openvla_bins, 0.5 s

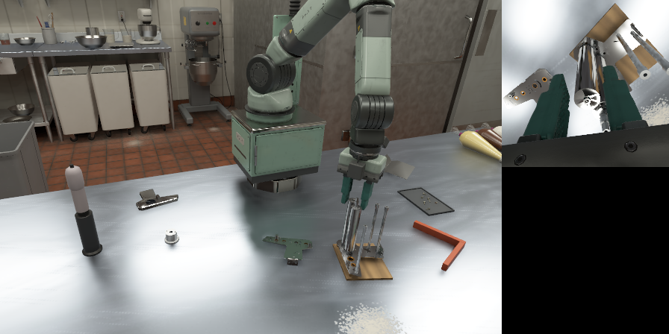R 253 81 822, -2 89 45, 82 27 -50, 36. Camera 579, 1 -90 -44

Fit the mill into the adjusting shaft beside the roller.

128 128 128 128 128 128 57
